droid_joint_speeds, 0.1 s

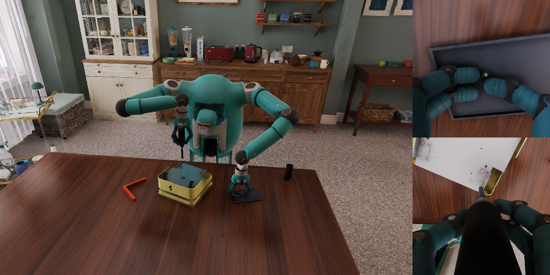R joints 79 56 -55 137 -85 100 3, 279 -133 234, -1 -2 -100, 8 -100 2, 21, tips 0 -19 146, 12 22 146, -12 17 146. L joints 84 51 -104 100 81 -55 -14, 417 183 3, 0 0 -100, -12 99 0, 5, tips 0 11 130, 12 -10 131, -12 -10 131. Torso joints 486. Base. Camera 1551 108 922, -89 -8 -46, -9 100 1

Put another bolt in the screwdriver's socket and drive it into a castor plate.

[0.00, 0.00, 0.00, 0.00, 0.00, 0.00, 0.00, 0.95, 0.000, 0.000, 0.000, 0.000, 0.000, 0.000, 0.000, 0.000, 0.000, 0.00, 0.00, 0.00, 0.00, 0.00, 0.00, 0.00, 1.00, 0.000, -0.040, 0.000, 0.000, 0.040, 0.000, 0.000, 0.040, 0.000, 0.000, 0.000, 0.000, 0.00]
